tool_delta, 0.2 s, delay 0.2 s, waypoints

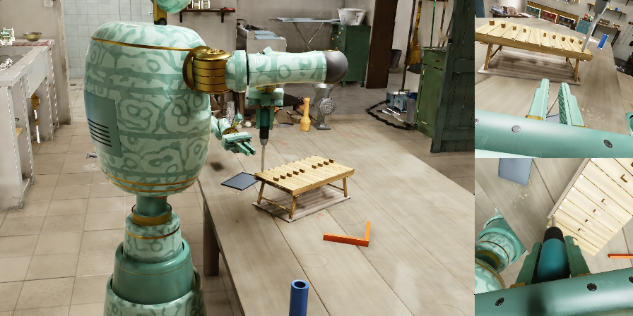R 101 469 1631, 0 100 0, 100 0 -5, 31. L 62 632 1831, 52 17 -83, -85 -1 -53, 15. Base. Camera 1507, 1 34 94, 100 -2 0

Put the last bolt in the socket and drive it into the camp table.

R500500501500500501469 L500500500501499500500
